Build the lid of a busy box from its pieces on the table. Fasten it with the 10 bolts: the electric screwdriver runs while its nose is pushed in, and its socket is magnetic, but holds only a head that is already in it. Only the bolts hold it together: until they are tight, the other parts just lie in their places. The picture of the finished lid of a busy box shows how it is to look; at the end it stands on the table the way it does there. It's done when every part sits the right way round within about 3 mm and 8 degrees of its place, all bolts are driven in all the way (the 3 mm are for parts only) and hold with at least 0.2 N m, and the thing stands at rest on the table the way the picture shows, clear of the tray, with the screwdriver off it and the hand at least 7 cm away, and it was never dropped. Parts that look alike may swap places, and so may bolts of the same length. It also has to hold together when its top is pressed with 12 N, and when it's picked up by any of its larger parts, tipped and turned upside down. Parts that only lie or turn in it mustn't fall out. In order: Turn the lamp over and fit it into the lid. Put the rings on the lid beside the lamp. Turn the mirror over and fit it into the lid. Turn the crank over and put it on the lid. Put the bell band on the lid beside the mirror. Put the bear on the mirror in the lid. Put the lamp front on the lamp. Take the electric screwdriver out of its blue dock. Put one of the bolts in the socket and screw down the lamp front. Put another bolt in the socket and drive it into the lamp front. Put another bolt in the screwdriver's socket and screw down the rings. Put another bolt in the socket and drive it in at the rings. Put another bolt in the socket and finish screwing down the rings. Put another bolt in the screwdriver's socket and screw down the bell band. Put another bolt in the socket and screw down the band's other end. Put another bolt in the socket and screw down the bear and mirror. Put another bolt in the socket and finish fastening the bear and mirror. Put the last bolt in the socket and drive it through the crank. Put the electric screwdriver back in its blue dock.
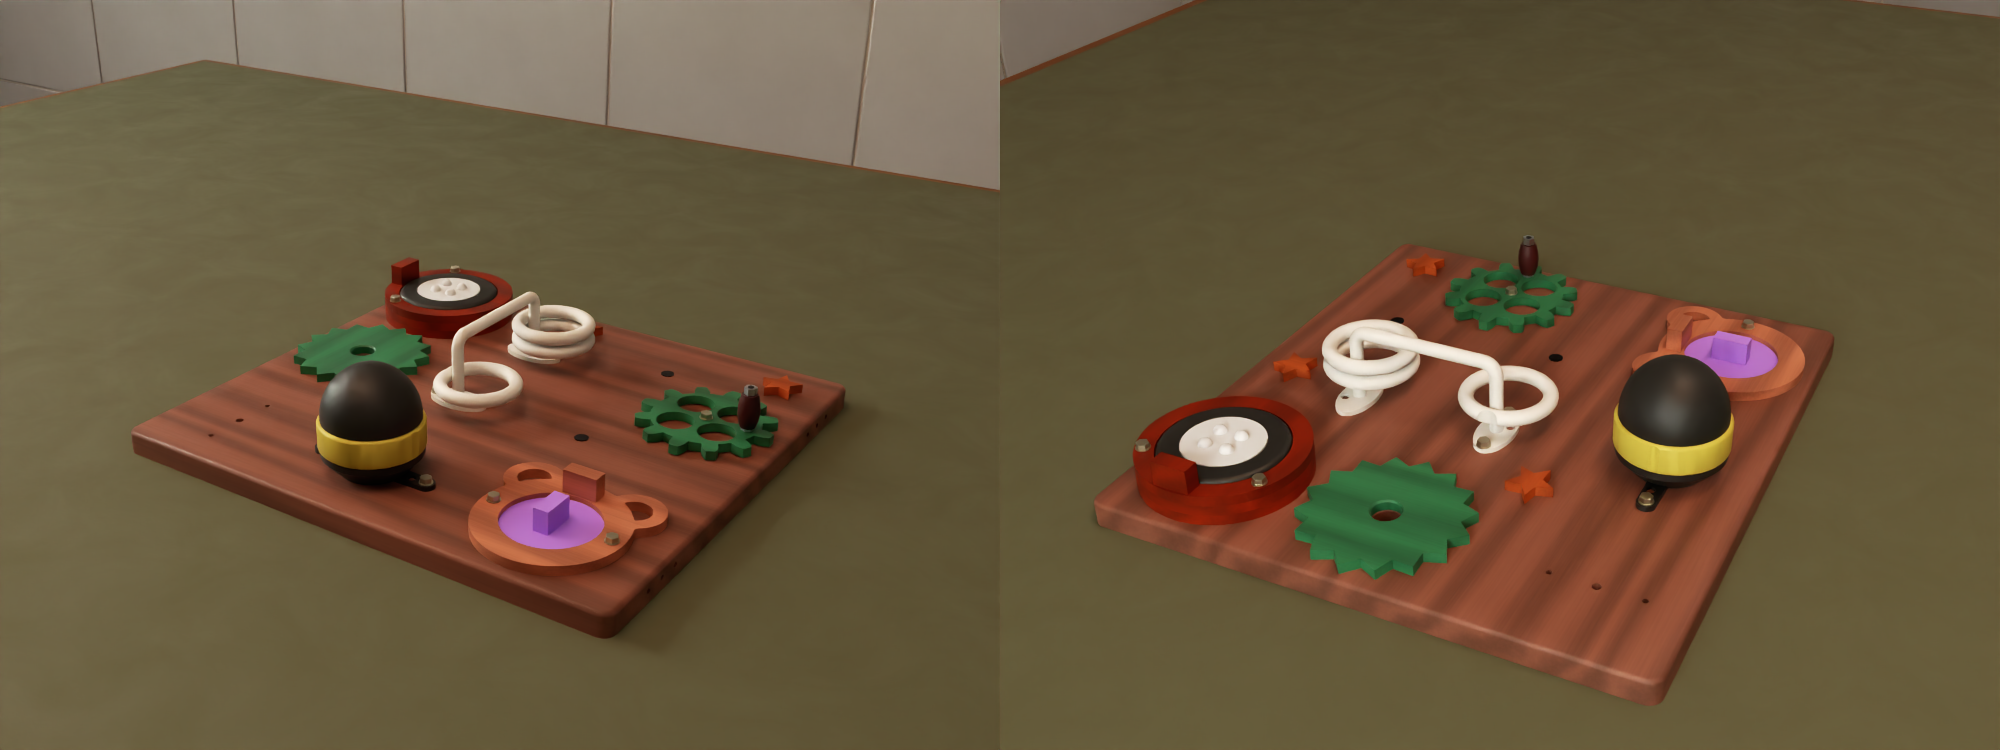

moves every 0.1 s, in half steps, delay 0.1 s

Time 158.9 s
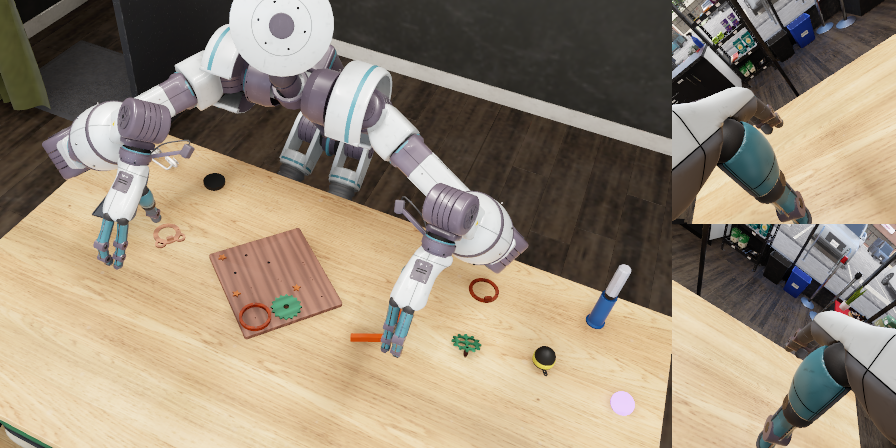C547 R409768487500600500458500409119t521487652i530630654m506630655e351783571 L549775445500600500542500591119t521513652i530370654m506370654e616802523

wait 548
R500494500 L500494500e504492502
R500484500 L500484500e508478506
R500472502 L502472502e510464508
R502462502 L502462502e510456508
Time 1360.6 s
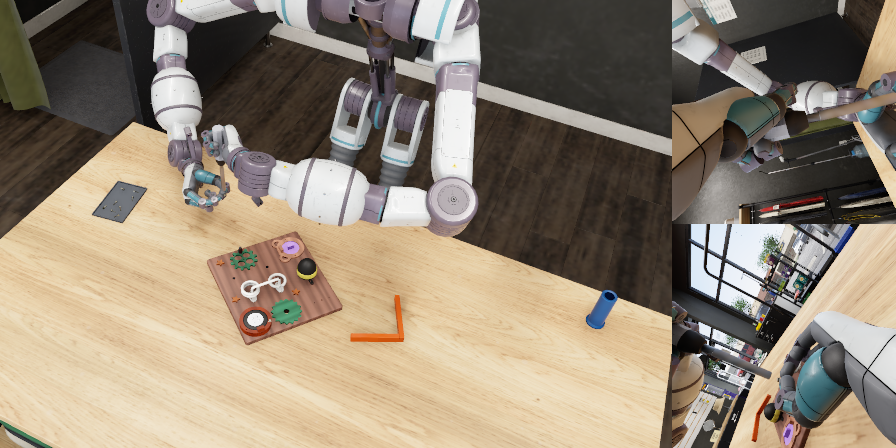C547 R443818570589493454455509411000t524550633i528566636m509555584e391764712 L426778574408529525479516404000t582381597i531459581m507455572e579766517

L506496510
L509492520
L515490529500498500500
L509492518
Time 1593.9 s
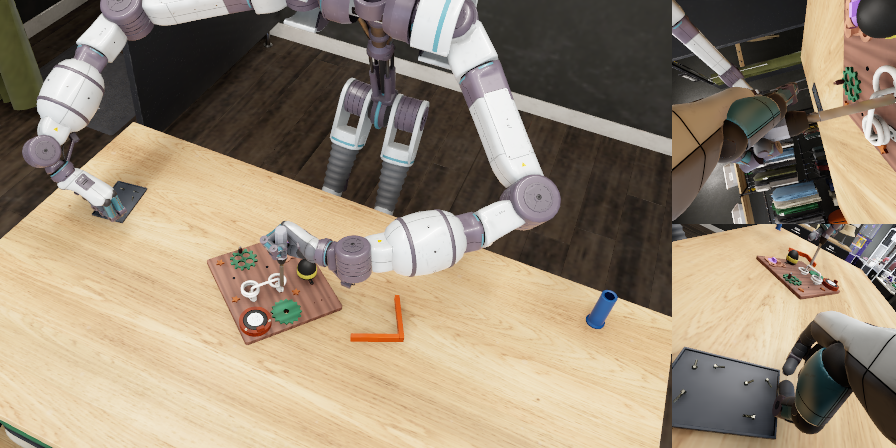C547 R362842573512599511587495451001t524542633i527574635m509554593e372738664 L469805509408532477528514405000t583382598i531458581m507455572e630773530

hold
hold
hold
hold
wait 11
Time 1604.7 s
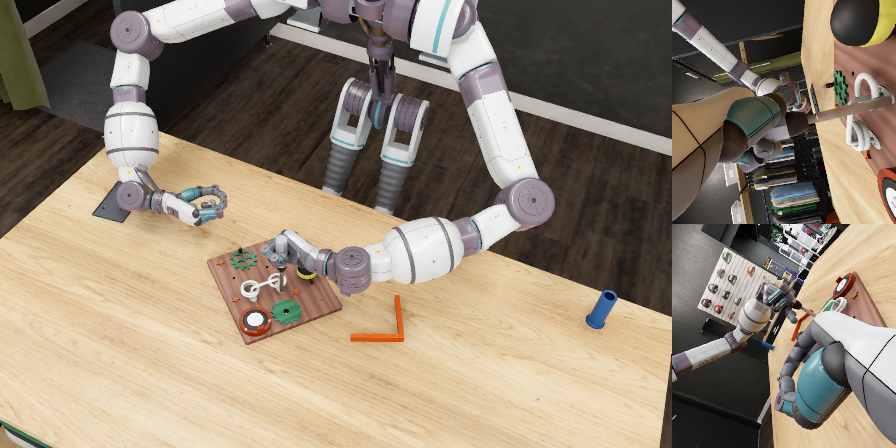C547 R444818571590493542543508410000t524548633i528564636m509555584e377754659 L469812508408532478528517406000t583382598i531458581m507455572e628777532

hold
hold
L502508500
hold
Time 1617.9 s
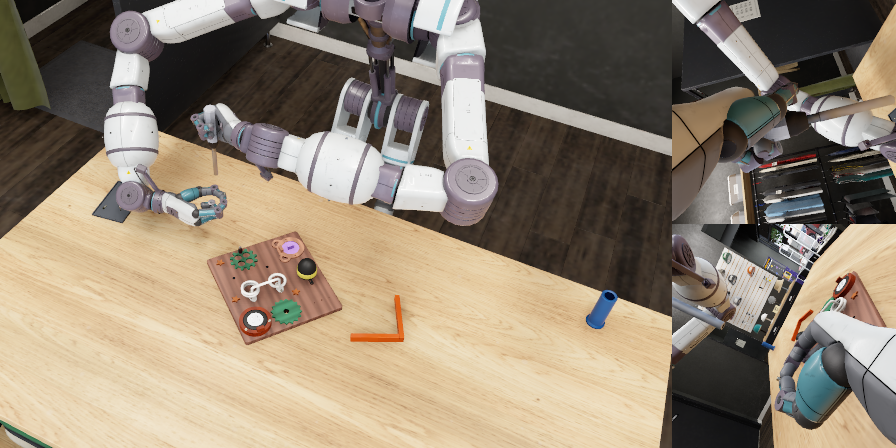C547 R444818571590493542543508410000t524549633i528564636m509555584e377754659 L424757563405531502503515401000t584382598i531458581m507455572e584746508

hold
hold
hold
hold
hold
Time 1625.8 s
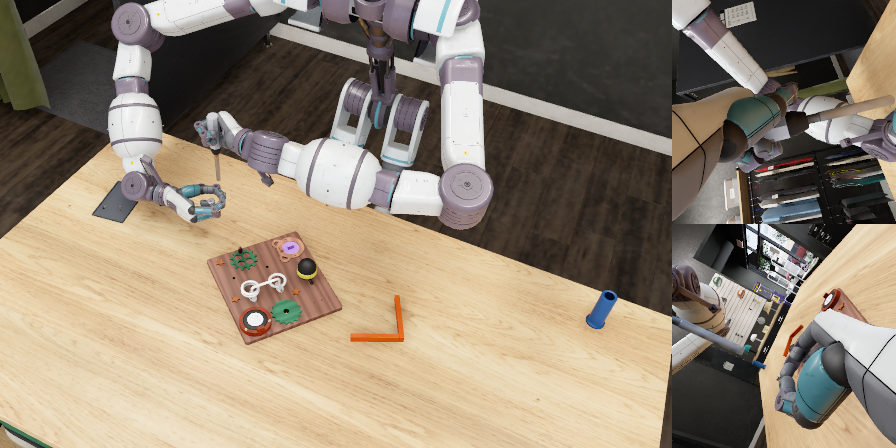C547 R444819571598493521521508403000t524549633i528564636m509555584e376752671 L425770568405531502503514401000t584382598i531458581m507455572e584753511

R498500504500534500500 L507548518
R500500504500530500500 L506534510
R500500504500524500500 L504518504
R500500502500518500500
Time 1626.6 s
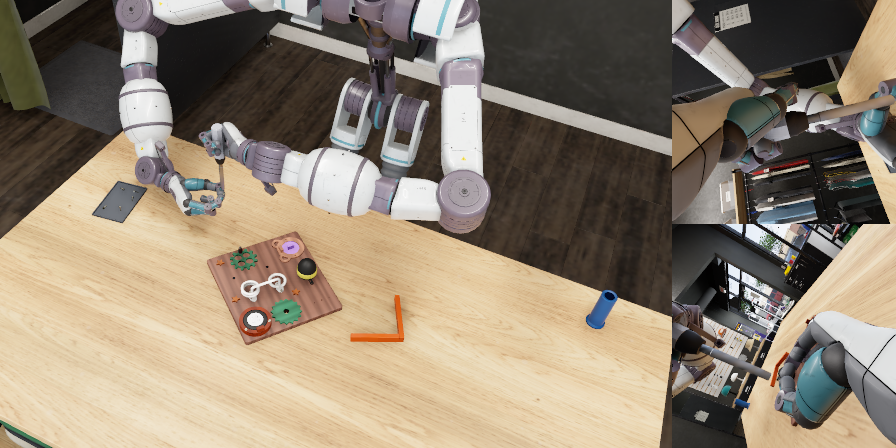C547 R443818571600492496496508400000t524549633i528564636m509555584e377750682 L426778571405532502503513401000t584382598i531458581m507455571e584757512

hold
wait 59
L502502498500502498500
L504504498500504498500
L504508496500504500500
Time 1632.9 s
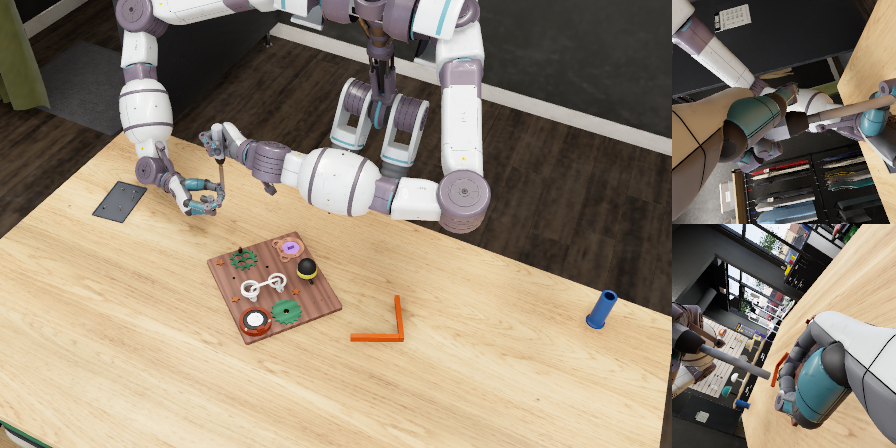C547 R443818571600492496496508400000t524549633i528564636m509555584e377750682 L426778571405532502502513401000t584382598i531458581m507455571e585758513

L502512496500504500500
L500512496
R500498500 L500508500
L500504500
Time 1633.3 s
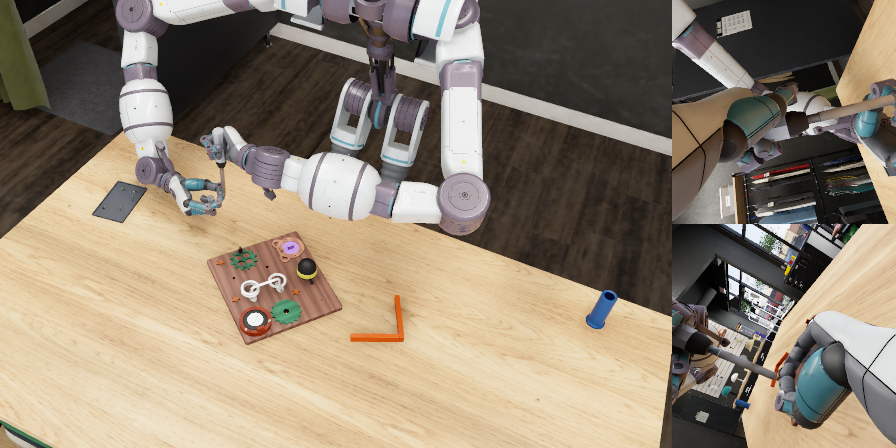C547 R443818571600492496496508400000t524549633i528564636m509555584e377750682 L426780570405532505500513401000t584382598i531458581m507455571e585761514

L502502500
hold
hold
L500500500
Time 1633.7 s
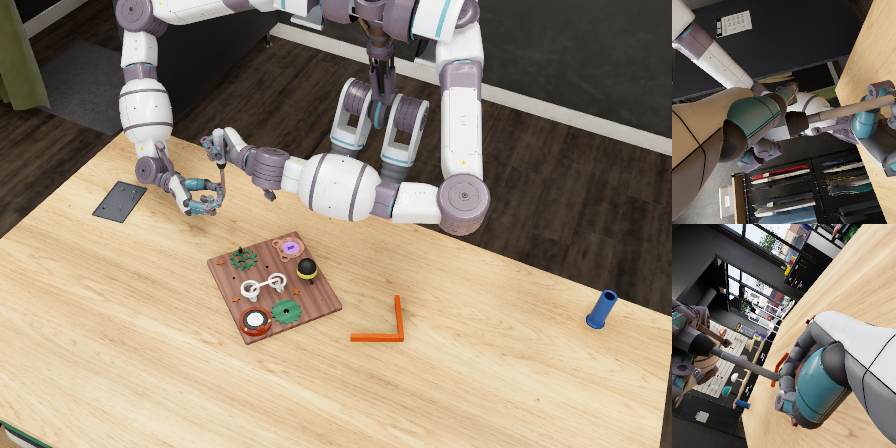C547 R443818571600492496496508400000t524549633i528564636m509555584e377750682 L427781570405532504500514401000t584382598i531458581m507455572e585761514

hold
L500500502
hold
hold
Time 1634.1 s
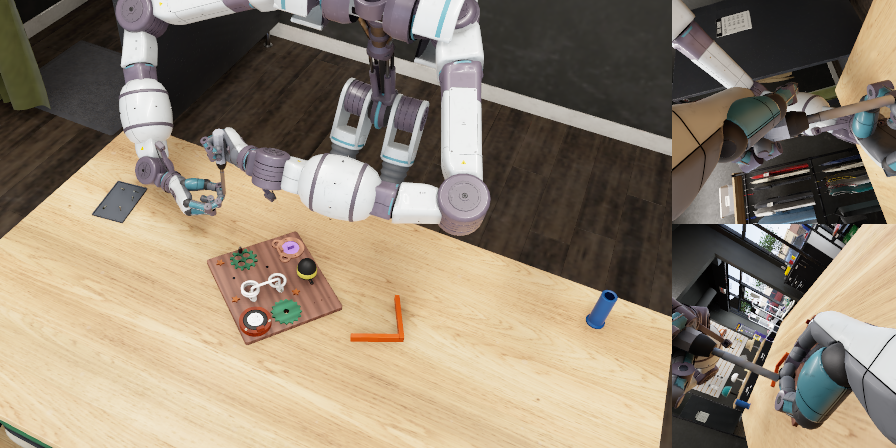C547 R443818571600492496496508400000t524549633i528564636m509555584e377750682 L426781570405532504500514401000t584382598i531458581m507455571e585761514

hold
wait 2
L500500500
L500500498
L500502498
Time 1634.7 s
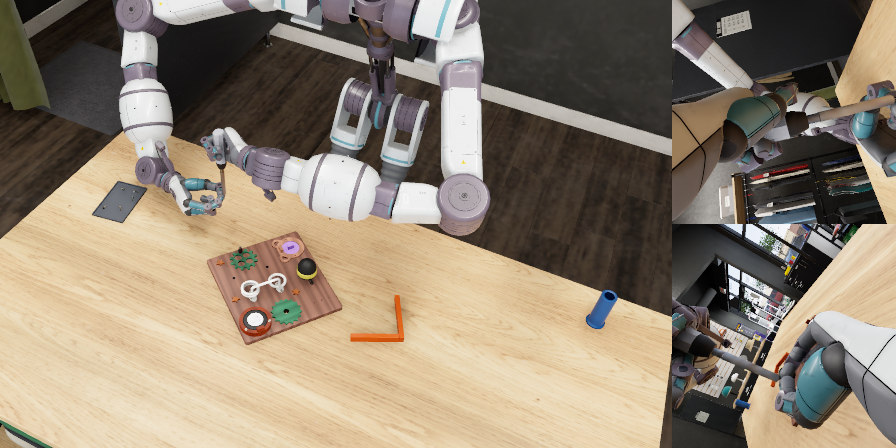C547 R443818571600492496496508400000t524549633i528564636m509555584e377750682 L426781571405532504500513401000t584382598i531458581m507455571e585761514

hold
Rt501503498 L502502500
hold
L500498502
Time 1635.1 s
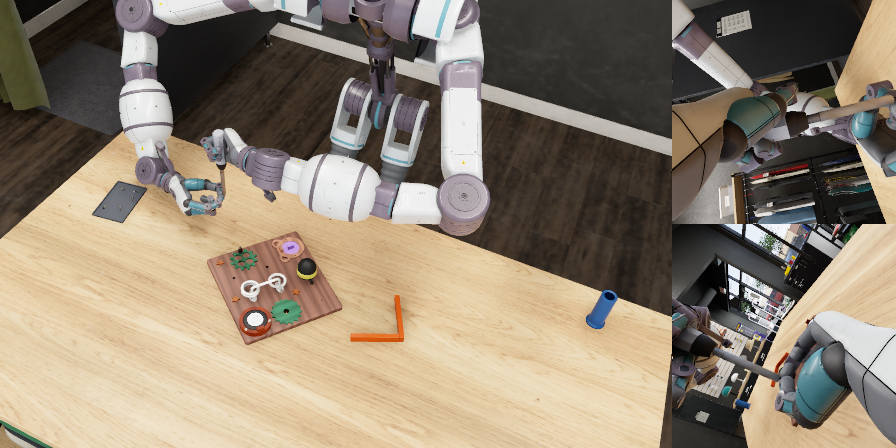C547 R443818571600492496496508400000t524549633i528565636m509555584e377750682 L427781570405532504500514401000t584382598i531458581m507455571e585762514

L500494502
L500490500
Rt500502499 L500486498
L500478500
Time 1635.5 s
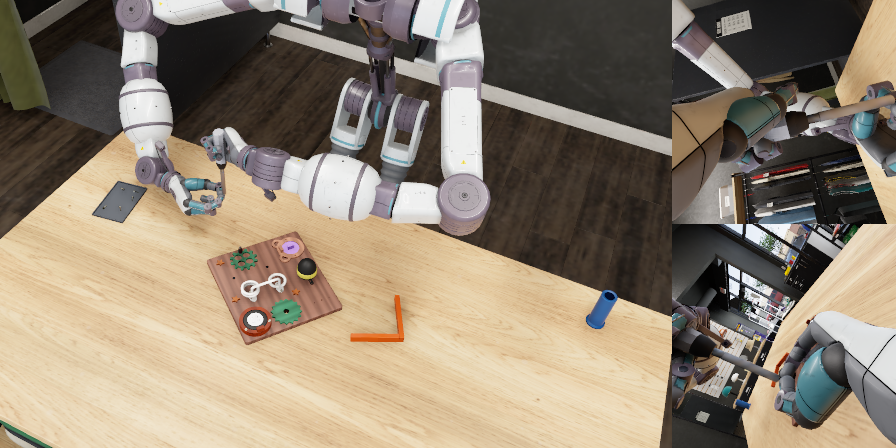C547 R443818571600492496496508400000t524549633i528565636m509555584e377750682 L426780570405532504500513401000t584382598i531458581m507455571e585761514

L500472500
Ri501497498 L500472500
Ri500499499 L500474500
L500482500
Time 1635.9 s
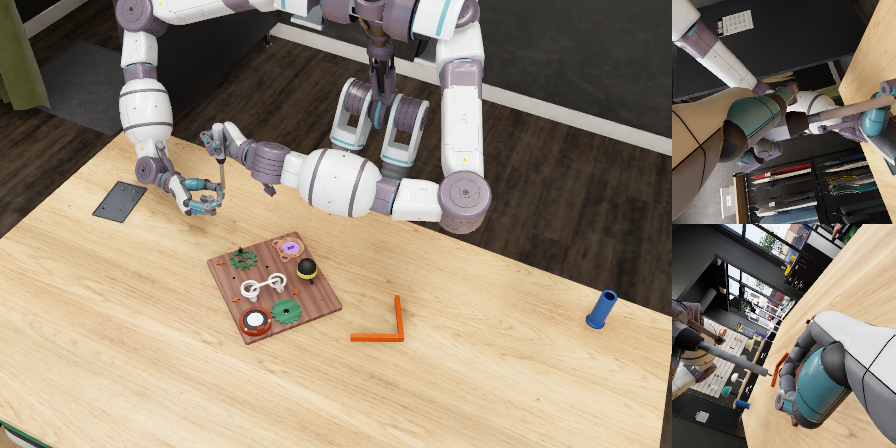C547 R443818571600492496496508400000t524550632i528564635m509555584e377750682 L426775570405532504500513401000t584382598i531458581m507455571e585757512

Rt500501500i500499499
hold
hold
hold
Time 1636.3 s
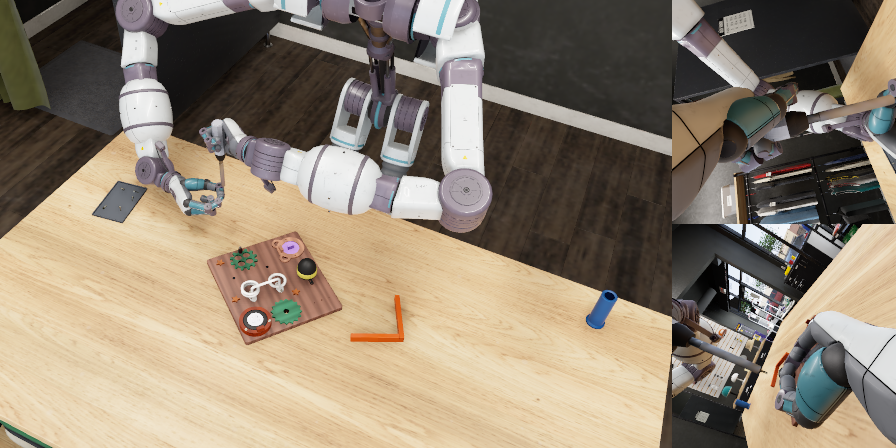C547 R443818571600492496496508400000t524550632i528564635m509555584e377750682 L426774570405532504500513401000t584382598i531458581m507455571e584756512

hold
hold
hold
hold
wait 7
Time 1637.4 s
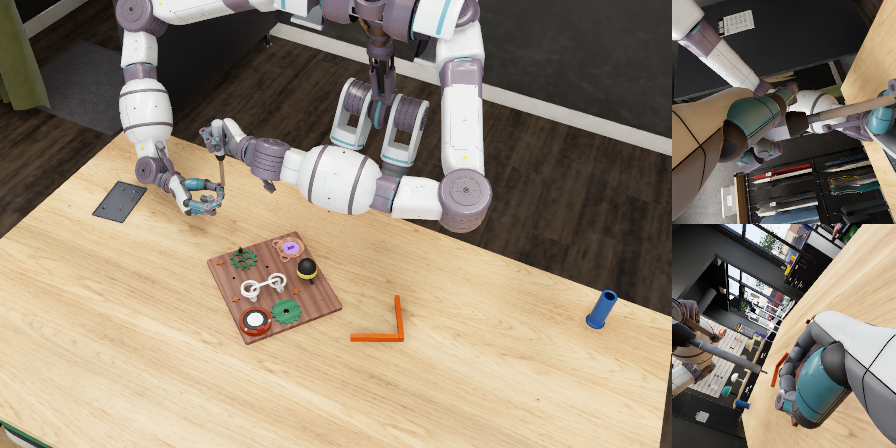C547 R443818571600492496496508400000t524550632i528564635m509555584e377750682 L426774570405532504500513401000t584382598i531458581m507455571e584756512

hold
hold
hold
hold
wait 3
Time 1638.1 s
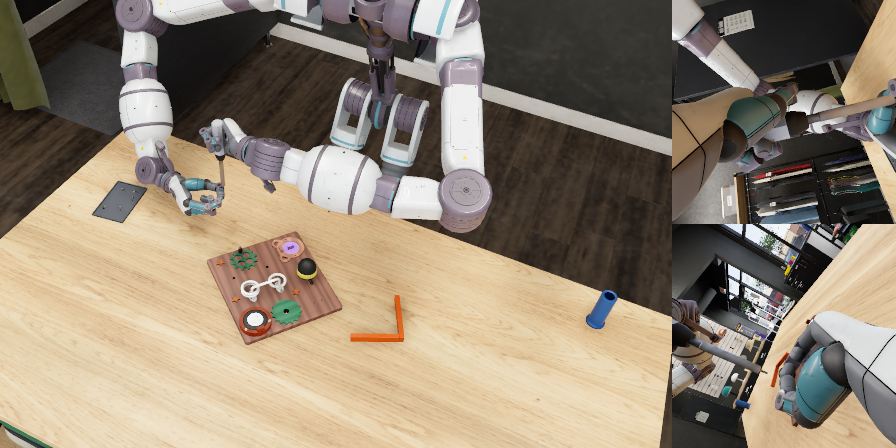C547 R443818571600492496496508400000t524550632i528564635m509555584e377750682 L426774570405532504500513401000t584382598i531458581m507455571e584756512

hold
hold
hold
hold
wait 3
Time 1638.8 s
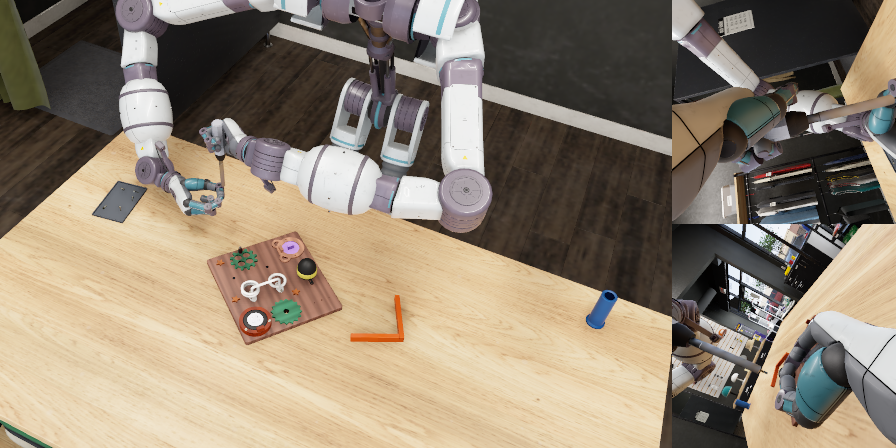C547 R443818571600492496496508400000t524550632i528564635m509555584e377750682 L426774570405532504500513401000t584382598i531458581m507455571e584756512

hold
hold
hold
hold
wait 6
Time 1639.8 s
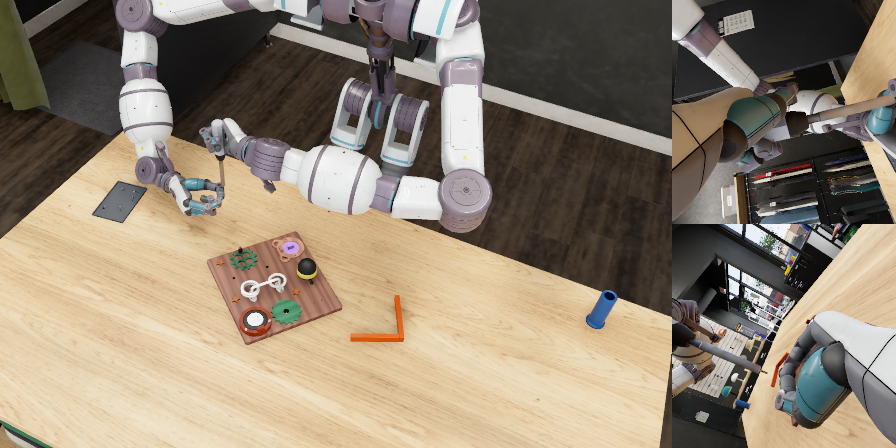C547 R443818571600492496496508400000t524550632i528564635m509555584e377750682 L426774570405532504500513401000t584382598i531458581m507455571e584756512

hold
hold
hold
hold
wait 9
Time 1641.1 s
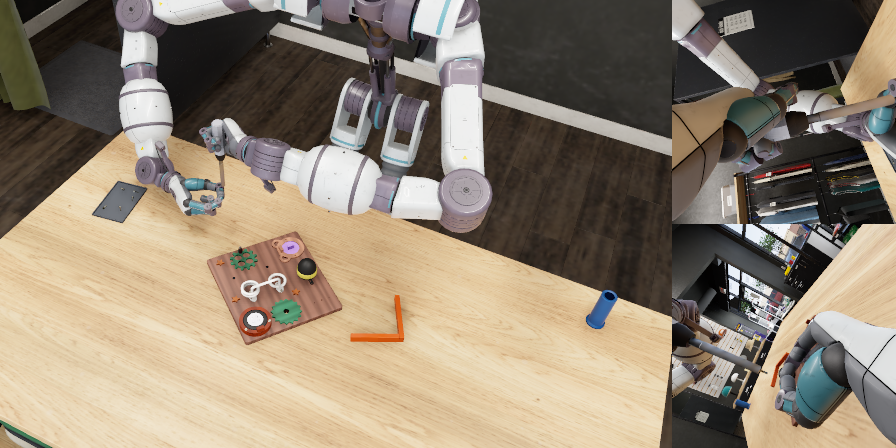C547 R443818571600492496496508400000t524550632i528564635m509555584e377750682 L426774570405532504500513401000t584382598i531458581m507455571e584756512

hold
hold
hold
hold
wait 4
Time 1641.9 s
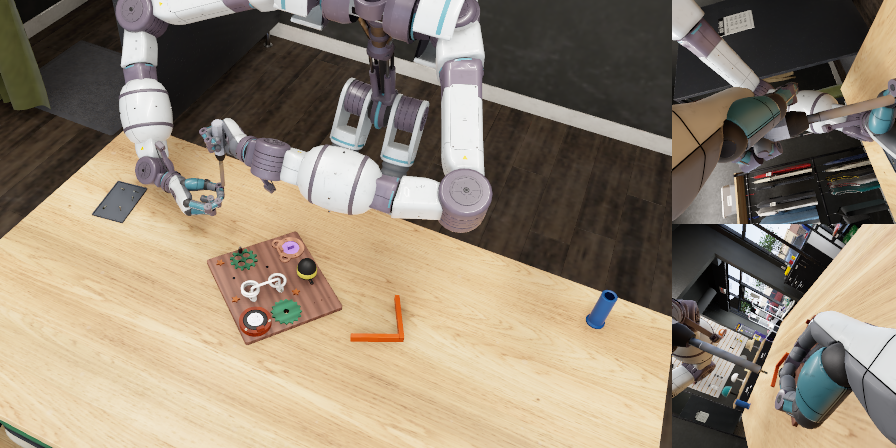C547 R443818571600492496496508400000t524550632i528564635m509555584e377750682 L426774570405532504500513401000t584382598i531458581m507455571e584756512

hold
hold
hold
hold
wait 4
